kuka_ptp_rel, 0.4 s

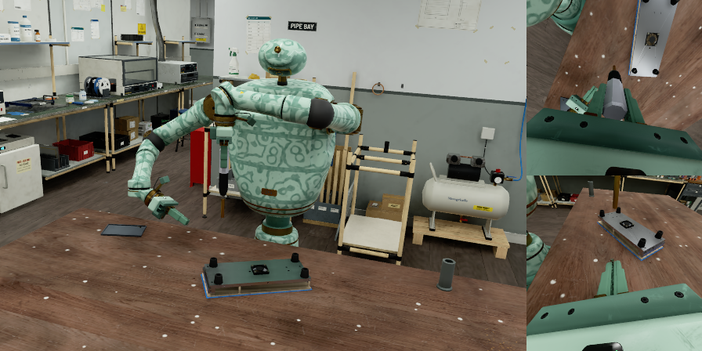R joints 5 61 -27 101 145 -64 82, 364 -232 877, 12 91 -40, 96 0 30, 2. L joints 107 -3 -86 89 139 -116 63, 375 -92 1105, 0 1 -100, 93 36 0, 29. Torso joints 351. Base. Camera 1757 454 1515, -92 -27 -29, -30 95 5

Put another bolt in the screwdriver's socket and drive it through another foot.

R: PTP_REL {A1 3.52, A2 -12.72, A3 -5.36, A4 -4.75, A5 5.45, A6 1.06, A7 5.67}
R: GRIP(0.4)
L: GRIP(19.2)
